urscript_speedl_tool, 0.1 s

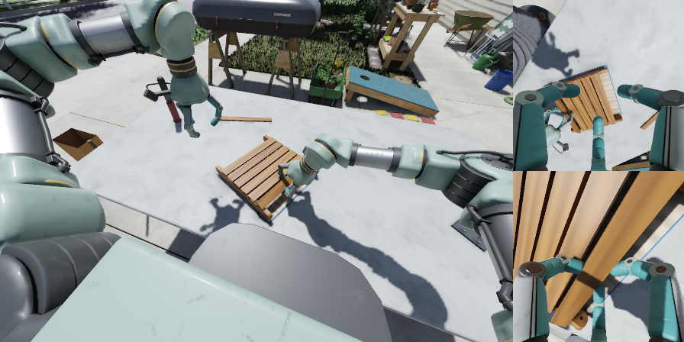R 120 537 375, -25 94 22, 66 33 -68, 38, tips 0 -30 133, 21 14 132, -21 14 132. L -166 312 426, 0 100 0, -82 0 57, 60, tips 0 38 139, 33 -19 140, -32 -19 139. Base. Head 20 50. Camera 1343, 0 77 63, 100 0 0

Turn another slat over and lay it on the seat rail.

speedl(in_tool([0.000, 0.003, 0.006, 0.00, 0.00, 0.00]), a=5) # right
rq_move(214) # right
set_thumb([0.000, 0.000, 0.000]) # right
set_index([0.000, 0.000, 0.000]) # right
set_middle([0.000, 0.000, 0.000]) # right
speedl(in_tool([0.000, 0.000, 0.000, 0.00, 0.00, 0.00]), a=5) # left
rq_move(147) # left
set_thumb([0.000, 0.000, 0.000]) # left
set_index([0.000, 0.000, 0.000]) # left
set_middle([0.000, 0.000, 0.000]) # left
set_base([0.000, 0.000, 0.00])
set_head([0.00, 0.00])
